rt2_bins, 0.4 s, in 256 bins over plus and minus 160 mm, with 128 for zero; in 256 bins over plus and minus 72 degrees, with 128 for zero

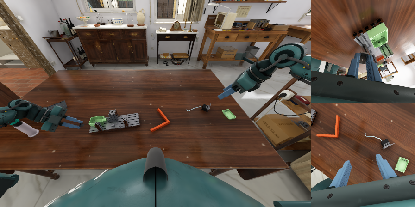R 480 -315 259, 30 30 -91, 71 -70 0, 60. L 415 400 102, 13 -69 -71, 81 -34 47, 17. Base. Head 0 45. Camera 110 0 561, 71 0 -71, 0 -100 0

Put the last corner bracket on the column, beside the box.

0 128 128 128 128 128 128 117 127 132 132 144 90 83 255 128 128 128 128 128
